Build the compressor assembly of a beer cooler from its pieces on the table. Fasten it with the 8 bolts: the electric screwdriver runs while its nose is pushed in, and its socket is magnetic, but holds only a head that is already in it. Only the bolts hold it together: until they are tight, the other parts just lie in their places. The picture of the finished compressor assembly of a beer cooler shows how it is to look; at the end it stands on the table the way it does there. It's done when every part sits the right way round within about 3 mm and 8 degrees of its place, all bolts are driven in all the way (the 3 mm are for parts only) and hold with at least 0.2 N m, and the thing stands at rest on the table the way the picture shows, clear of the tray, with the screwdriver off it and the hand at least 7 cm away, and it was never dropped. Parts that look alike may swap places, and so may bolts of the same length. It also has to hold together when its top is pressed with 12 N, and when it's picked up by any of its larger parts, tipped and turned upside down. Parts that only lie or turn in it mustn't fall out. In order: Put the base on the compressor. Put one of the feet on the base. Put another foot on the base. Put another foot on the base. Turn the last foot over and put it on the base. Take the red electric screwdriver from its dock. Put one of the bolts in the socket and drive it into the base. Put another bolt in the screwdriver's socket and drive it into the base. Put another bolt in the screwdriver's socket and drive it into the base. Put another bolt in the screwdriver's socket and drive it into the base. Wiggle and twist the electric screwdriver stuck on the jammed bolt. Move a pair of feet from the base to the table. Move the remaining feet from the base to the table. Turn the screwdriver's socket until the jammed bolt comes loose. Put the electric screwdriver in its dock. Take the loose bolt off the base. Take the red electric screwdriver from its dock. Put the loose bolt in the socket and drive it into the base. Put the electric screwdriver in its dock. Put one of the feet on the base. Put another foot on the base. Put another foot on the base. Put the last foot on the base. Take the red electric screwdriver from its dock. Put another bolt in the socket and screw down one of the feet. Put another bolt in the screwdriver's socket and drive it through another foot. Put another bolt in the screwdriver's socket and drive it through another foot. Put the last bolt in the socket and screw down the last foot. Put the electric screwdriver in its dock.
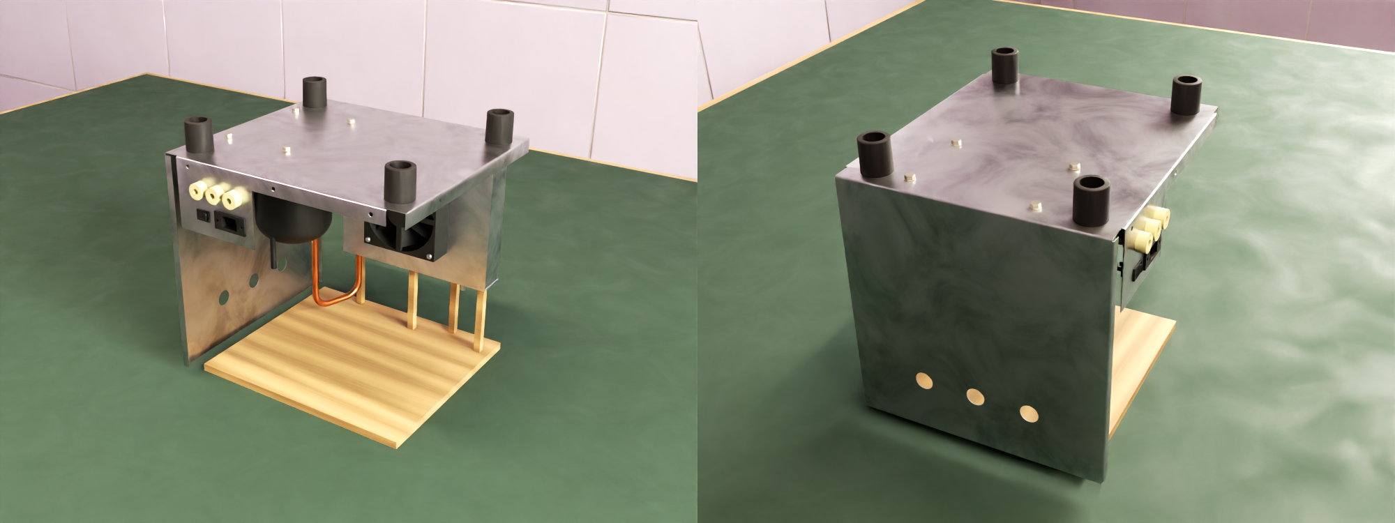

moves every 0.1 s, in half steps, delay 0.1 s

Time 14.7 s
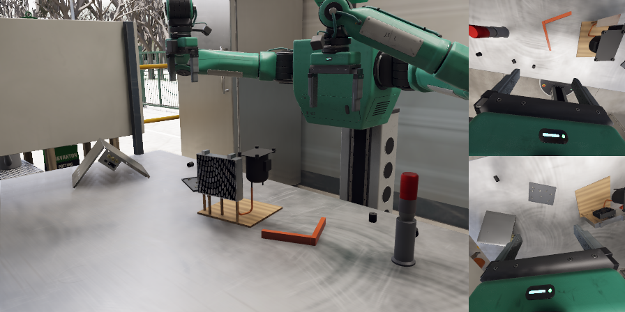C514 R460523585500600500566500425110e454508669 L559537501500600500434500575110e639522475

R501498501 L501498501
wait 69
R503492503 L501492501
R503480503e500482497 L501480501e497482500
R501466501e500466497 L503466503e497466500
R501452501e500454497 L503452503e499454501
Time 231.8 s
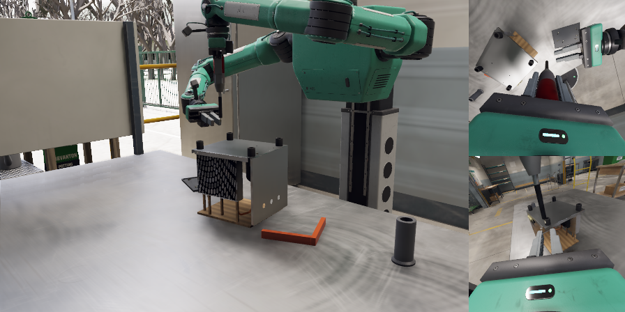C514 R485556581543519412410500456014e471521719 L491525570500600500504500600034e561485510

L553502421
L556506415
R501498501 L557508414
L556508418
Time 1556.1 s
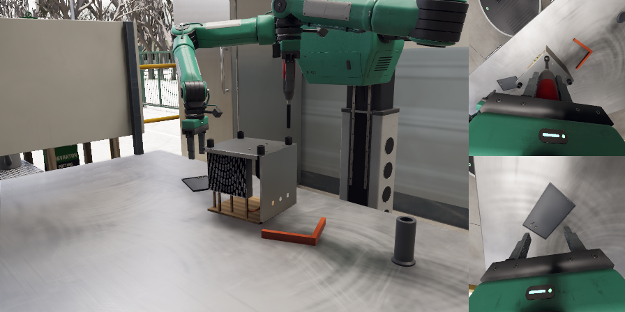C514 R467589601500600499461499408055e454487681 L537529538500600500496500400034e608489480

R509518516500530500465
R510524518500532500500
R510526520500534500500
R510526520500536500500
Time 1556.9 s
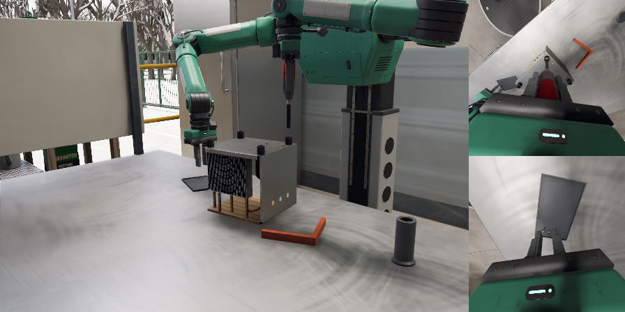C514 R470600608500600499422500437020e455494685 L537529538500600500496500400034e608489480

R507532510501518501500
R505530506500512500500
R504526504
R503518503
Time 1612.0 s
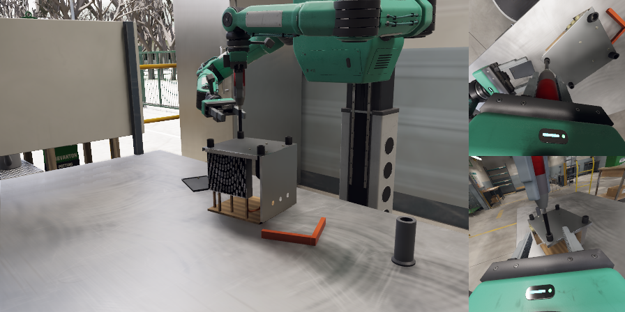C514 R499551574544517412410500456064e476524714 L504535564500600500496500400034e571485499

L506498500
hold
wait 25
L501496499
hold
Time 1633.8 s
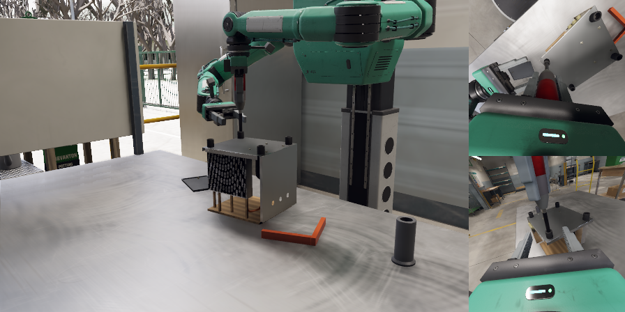C514 R500555574544517412410500455064e477527714 L504538564500600500496500400034e571488500

hold
hold
hold
hold
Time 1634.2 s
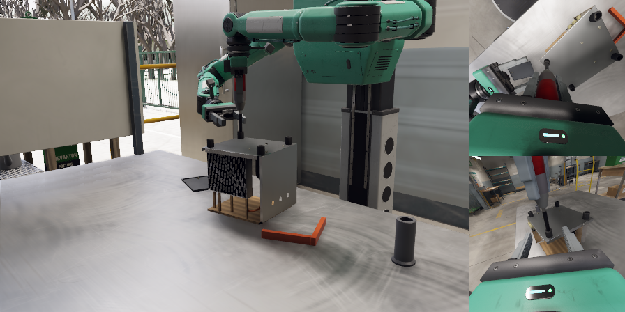C514 R500555574544517412410500456064e477527714 L504538564500600500496500400034e571488500

hold
hold
hold
hold
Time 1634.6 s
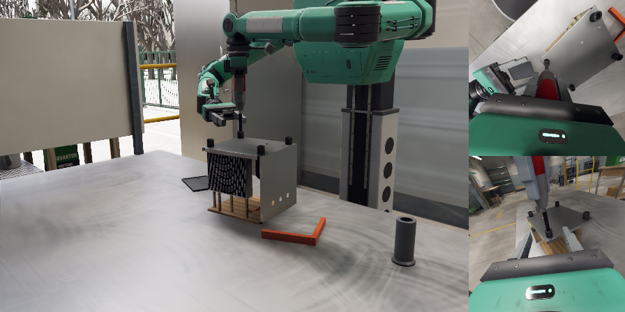C514 R500555574544517412410500456064e477527713 L504538564500600500496500400034e571488500

hold
hold
hold
hold
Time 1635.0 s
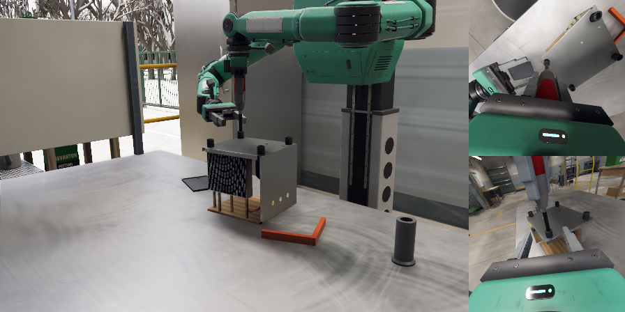C514 R500555574544517412410500456064e477527713 L504539564500600500496500400034e571488500

hold
hold
hold
hold
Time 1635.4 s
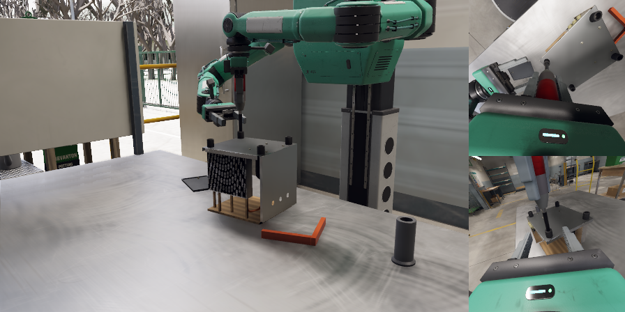C514 R500555574544517412410500456064e477527714 L504539564500600500496500400034e571488500

hold
hold
hold
hold
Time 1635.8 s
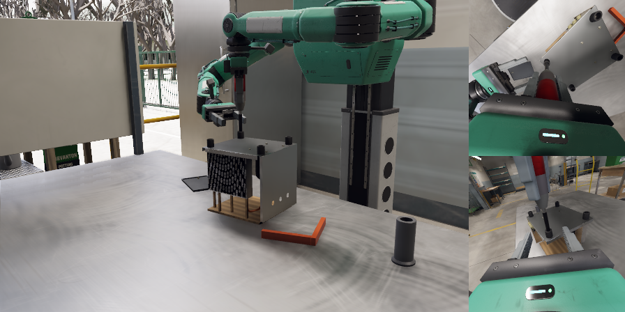C514 R500555574544517412410500456064e477527714 L504539564500600500496500400034e571488500

L503506500
hold
L503506500
L504508499
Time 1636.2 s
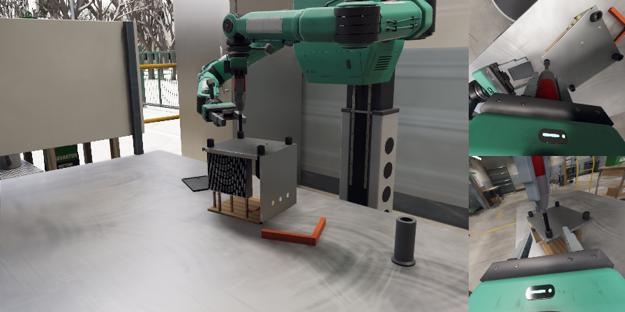C514 R500555574544517412410500456064e477527714 L504539564500600500496500400034e571488500

hold
hold
hold
hold
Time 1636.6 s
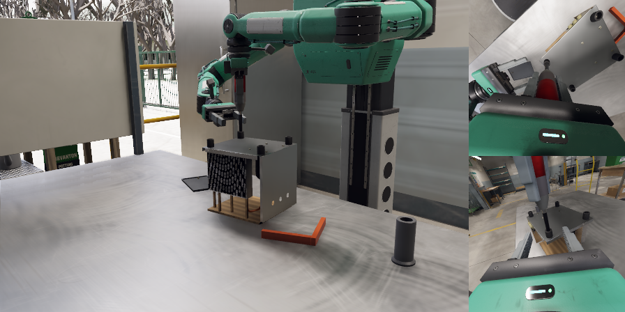C514 R500555574544517412410500456064e477527714 L504539564500600500496500400034e571488499

hold
hold
hold
hold
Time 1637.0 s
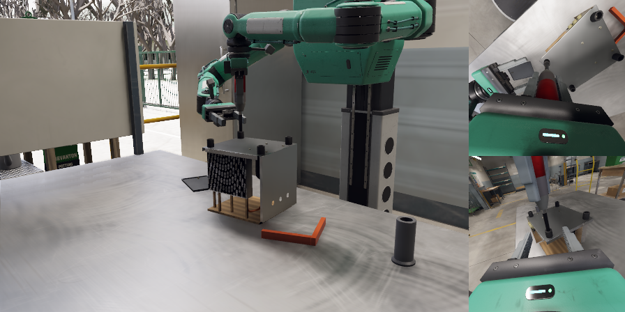C514 R500555574544517412410500456064e477527714 L504539564500600500496500400034e572488499

hold
R501498501 L503506500
R500496508
R495492515 L503506500
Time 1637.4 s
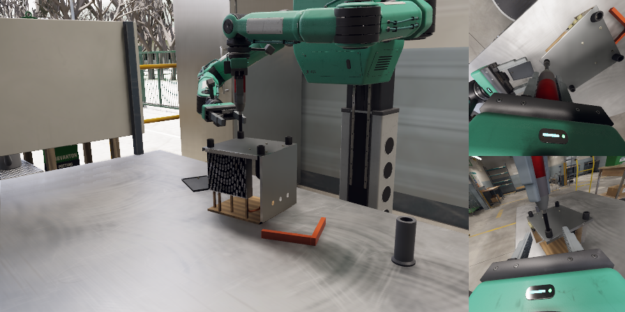C514 R499554575544517412410500456064e477527714 L504539564500600500497500400034e571489500

R490488525
R487486533
R485486535501500501500 L503506500
R485496532505500503500
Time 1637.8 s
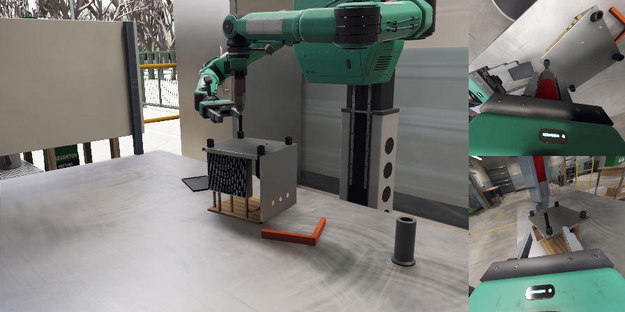C514 R496552581544518412410500456064e478523720 L504539564500600500496500400034e571489500

R486508526511500506500
R486522520516498509500
R482532516522498513500 L504508499
R479540516529500514500
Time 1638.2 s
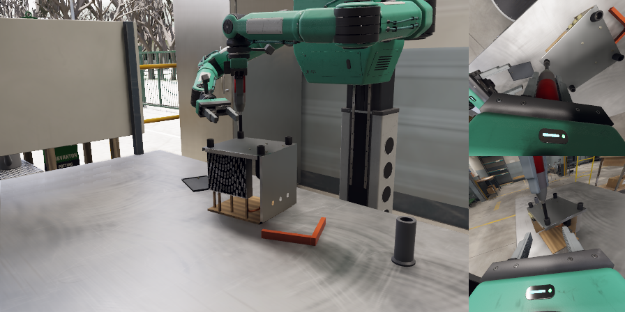C514 R492556586543531415411499455064e476515722 L504540564500600500496500400034e571489499

R478544520533500516500
R477548523533500516460
R477548523532500517460
R477548523533498519466
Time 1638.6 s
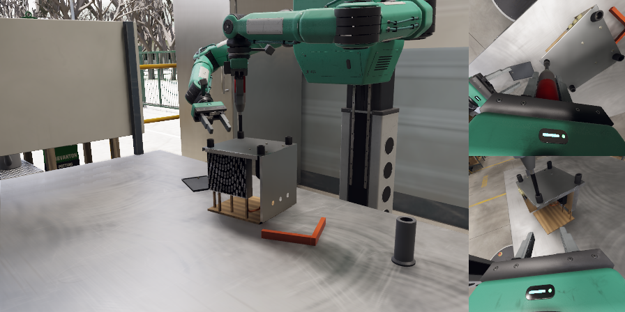C514 R487567591537555425411499455032e472508720 L504540564500600500496500400034e571489499

R477548523534498517500
R476548524534500517500
R475548526534500517500
R475546526534500517500
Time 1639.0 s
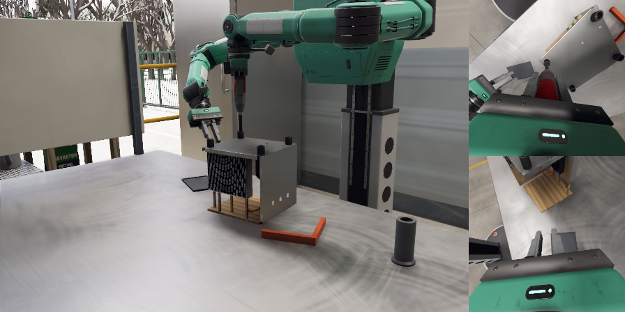C514 R481578596530576442411499454020e469506716 L504540564500600500496500400034e571489499

R476546524534500517500
R477548526536500519500e485504465
R476544527533500519500
R476542527533500519500
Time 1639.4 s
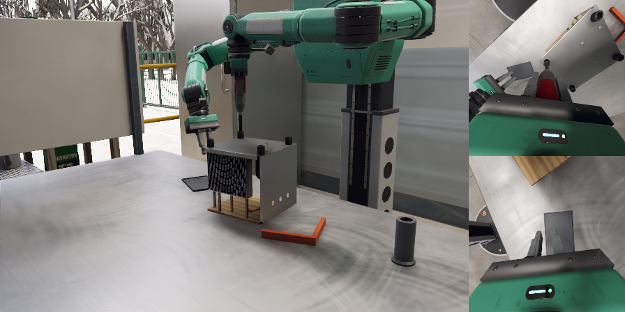C514 R475588602518591463411499454020e466507710 L504540564500600500496500400034e572488499

R475542526534500517500
R476540524534500517500
R477542523532498517500
R479542521527498516500
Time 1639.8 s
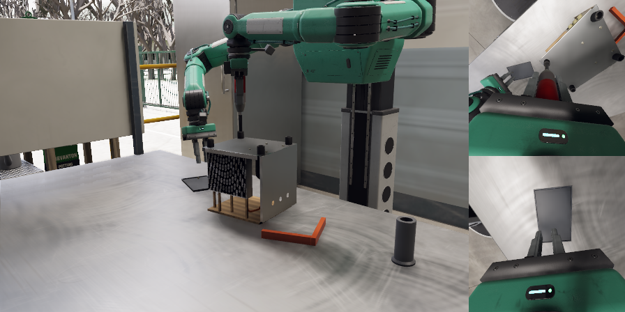C514 R470598607506599487412499453020e464511701 L504540564500600500496500400034e572488499

R485542519522500510500
R491540514515500508500
R497534508508500506500
R500526503
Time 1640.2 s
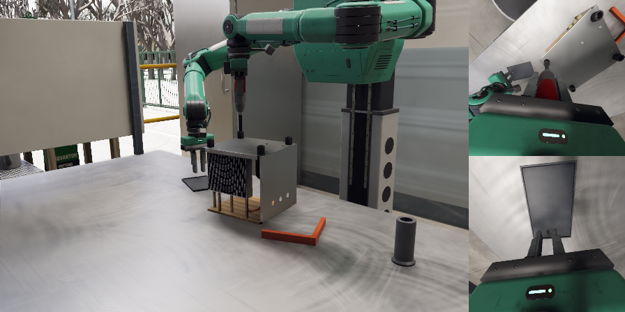C514 R467606610500600499412500453020e463515696 L504540564500600500496500400034e572488499

R503514500501500501500
R503506500
hold
hold
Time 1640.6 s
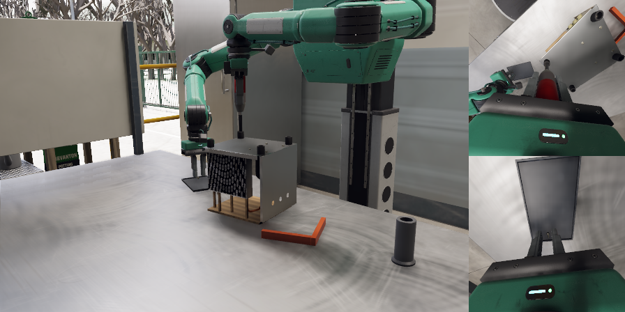C514 R467609610500600499412499453020e464516695 L504540564500600500496500400034e572488499

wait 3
L503504500
L501502499
L501496499
L503492500
L503490500
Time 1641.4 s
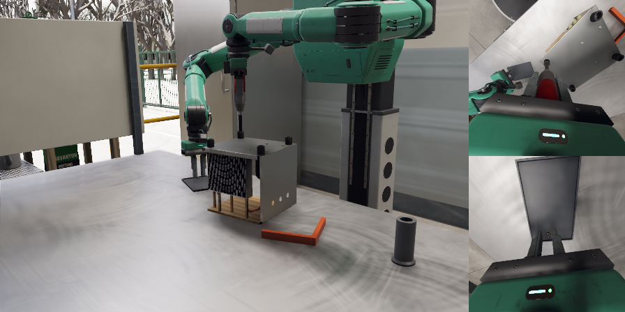C514 R467609610500600499412499453020e464516696 L504539564500600500496500400034e571488500

L504488499
L504486499
hold
L503494500
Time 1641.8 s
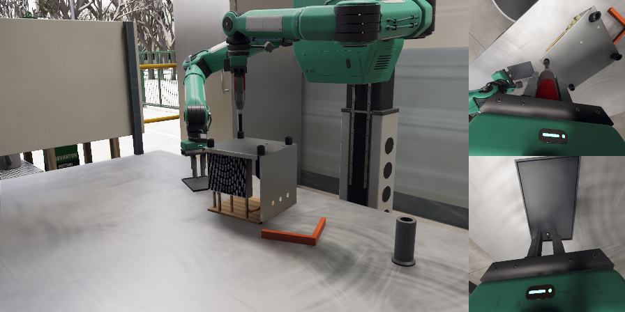C514 R467609610500600499412499453020e464516696 L504537564500600500496500400034e571487499

hold
hold
hold
hold
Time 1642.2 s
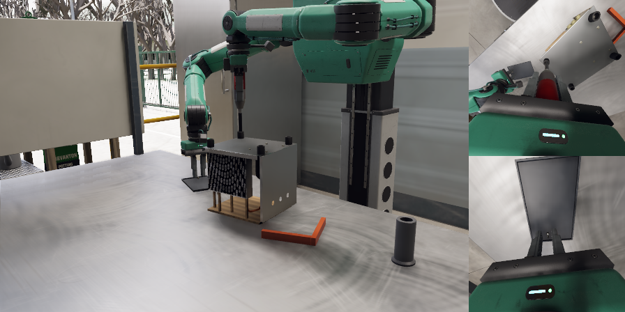C514 R467609610500600499412499453020e464516696 L504537564500600500496500400034e571487499

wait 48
R503498500500500500495
R501498499500502500500 L503492500
R501500499500506500500 L503484500
R501502499500506500500 L504472502
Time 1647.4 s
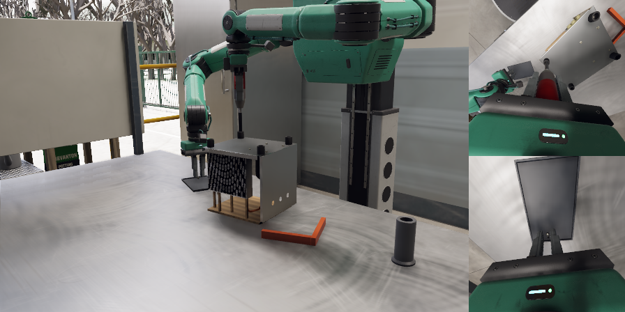C514 R467609610500600499411500455015e464516695 L504536564500600500496500400034e571486499

R501506499500506500500 L506460500
R501508499 L504462502
R501508499 L503472500
R503504500 L503484500
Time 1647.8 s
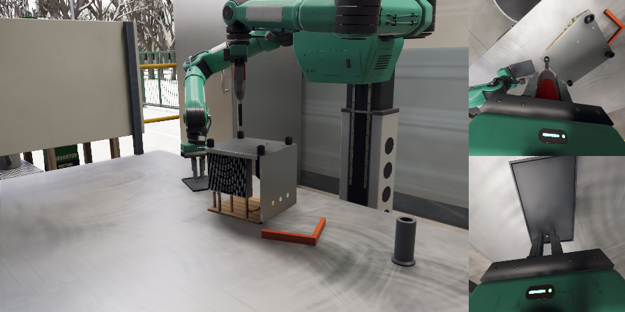C514 R466611610500600499409500457015e464517695 L504529564500600500496500400034e571483499

R503500500
L504496499
R503498500501500501492
hold
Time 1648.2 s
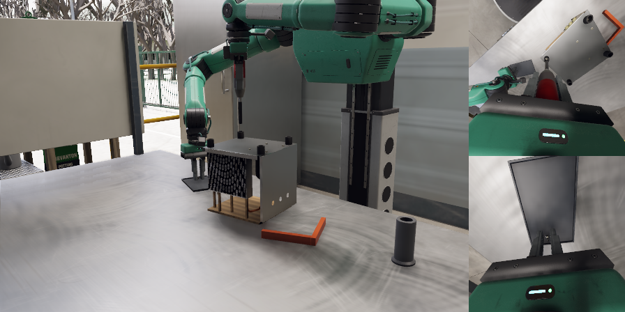C514 R467611610500600500409500457013e464517694 L504529564500600500496500400034e571482499

R503496500500500500500
hold
hold
hold
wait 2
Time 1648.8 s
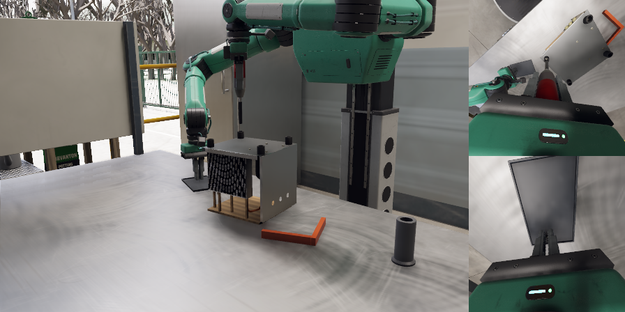C514 R467611610500600500409500457006e464517695 L504529564500600500496500400034e571482499

R503498497
R505498493
R506498489
R509498486e494502481 L503496500
R508498488500500500507
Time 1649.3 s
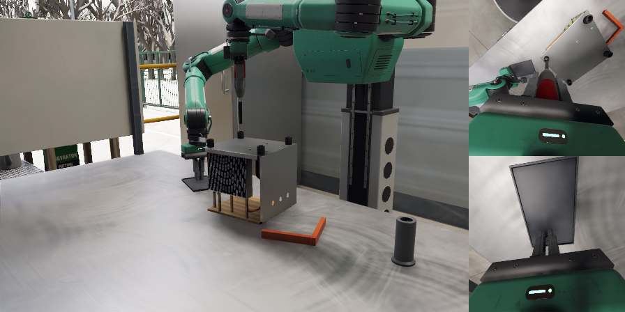C514 R467611608500600500410500457006e463518692 L504529564500600500496500400034e571483499

R505496493
hold
hold
hold
hold
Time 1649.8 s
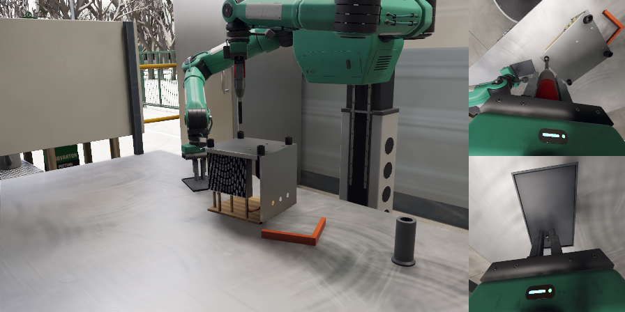C514 R468611607500600500409500457013e463518692 L504529564500600500496500400034e571483499

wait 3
R501492501
R501488501500500500507
R500488506
R498490510
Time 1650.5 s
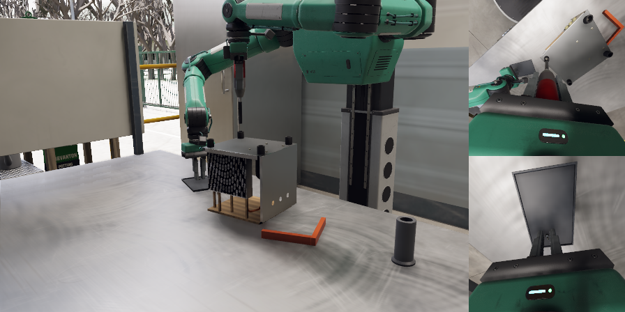C514 R467610608500600500409500458020e463517693 L504529564500600500496500400034e571483499

R496492514
R496494517
R495498515
R497498511
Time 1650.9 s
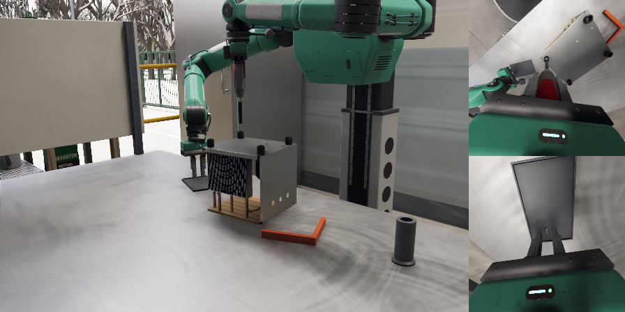C514 R466609611500600500409500457020e463515696 L504529564500600500496500400034e571483499

hold
hold
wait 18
R501498501500500500493
R500498500500496500500
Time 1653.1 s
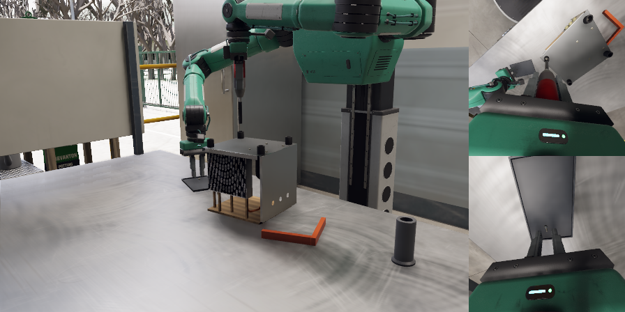C514 R466609611500600500410500457020e463515696 L504529564500600500496500400034e571483499

R500500500500492503500
R503506500500492503500
R503510500
R503510500500498500500
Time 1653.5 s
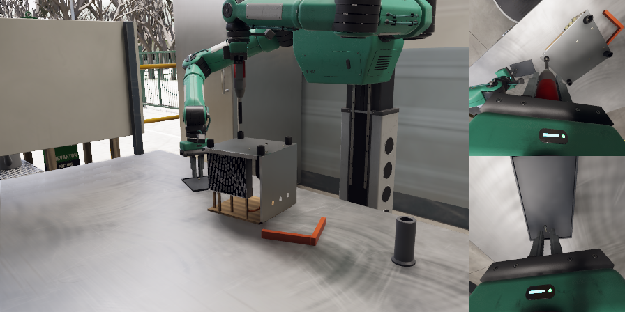C514 R465610612499600500412499453013e463516696 L504529564500600500496500400034e571483499

R503506500
hold
R501498501500500500487
hold
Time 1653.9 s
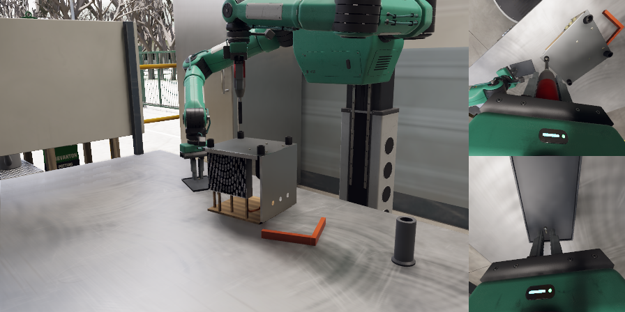C514 R465611612499600500412499453013e464516696 L504529564500600500496500400034e571483499

hold
hold
hold
R503494500 L503496503
R503490500 L501494504
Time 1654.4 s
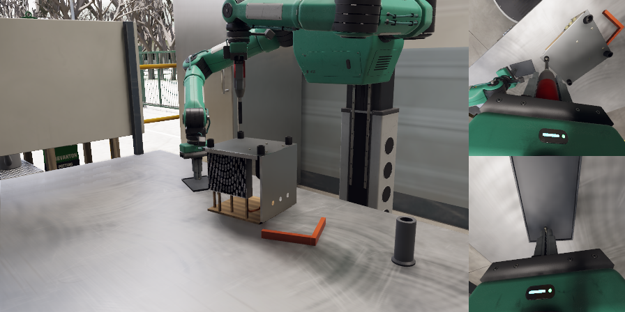C514 R465611612500600500412500453001e464516696 L504529564500600500496500400034e571483500

R503482500 L500494506
R503476500 L500494506
R504474499 L501494504
R504474496496500498500 L501494504
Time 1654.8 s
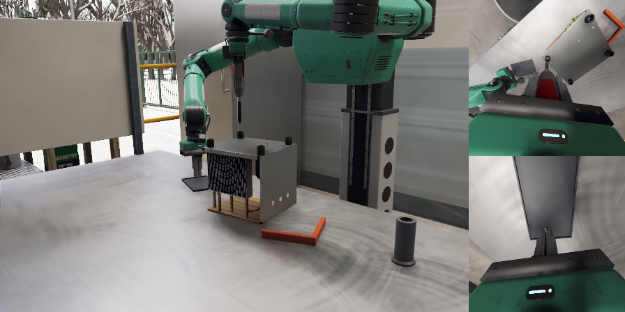C514 R465608612500600500412499453001e463514697 L504528565500600500496500400034e570482500

R509474492492498494500 L500492508
R515474487488498492500 L496490514
R520470480481498488500 L495490515
R524466476477496483500 L496490514
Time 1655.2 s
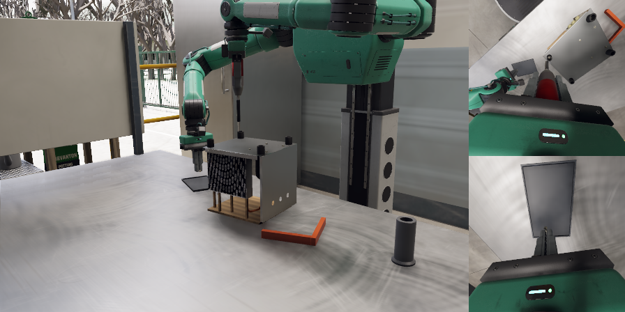C514 R467603609504600492412500452001e464512700 L502527567500600500496500400034e568482502

R527462473474494480500 L496490514
R528458472471494480500 L496490514
R528456472470496479500 L495490515
R528456472470496479500 L493488517
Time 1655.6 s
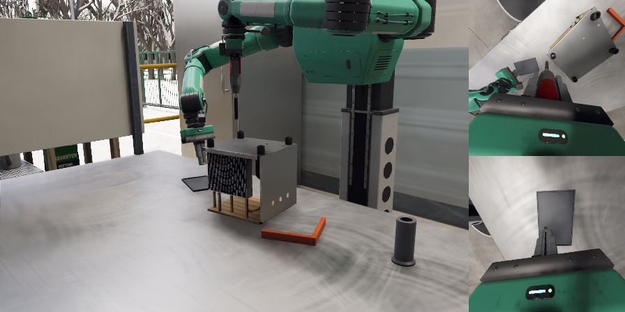C514 R473593603521593471415503448001e465510706 L501526571500600500496500400034e565481505

R528456472470494479500 L495488518
R530454471469494480500 L495490521
R528454472469496480500 L493490519
R528454475471496480500 L493490519
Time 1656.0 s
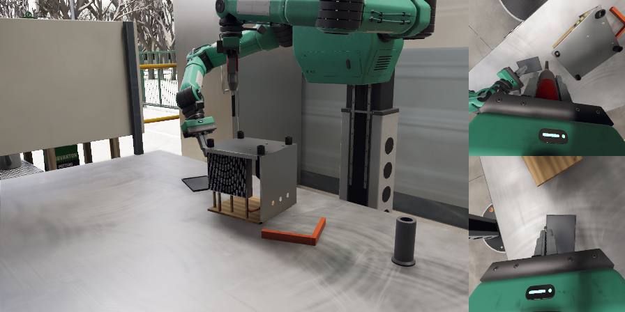C514 R478585597534582454417504444001e467509711 L499524575500600500496500400034e562480508

R530452473470494479500e504504507 L493492519
R530452473470494479500 L493492517
R530454473470496479500 L496492514
R531454475470496479500 L499494511
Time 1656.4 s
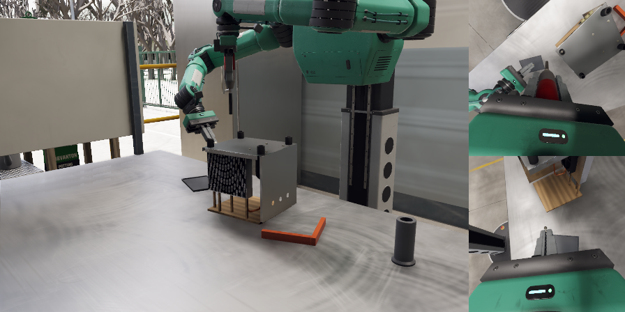C514 R484575592548564440420504440001e468511713 L497523578500600500496500400034e560479511

R530452476469494480500 L500496508
R528452475469494480500 L498494510
R528454475471494480500 L497494508
R528454477471496480500 L498494507
